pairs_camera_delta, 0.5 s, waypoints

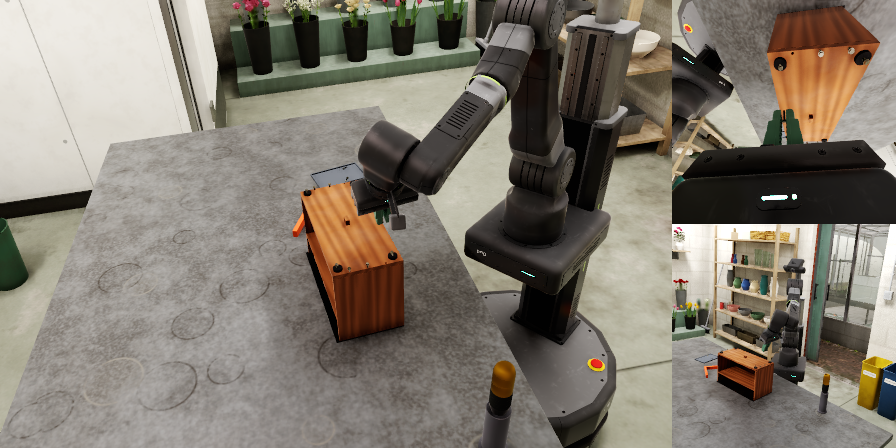R 90 -15 1059, 4 44 89, -96 26 -8, 6. Base. Camera 867, -8 -81 -59

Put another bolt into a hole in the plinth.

position x=+6 y=+73 z=-34 rotation rx=+8.7 ry=-6.3 rz=+3.5 grip=-6 | base forward=+0 left=+0 turn_left=+0.0
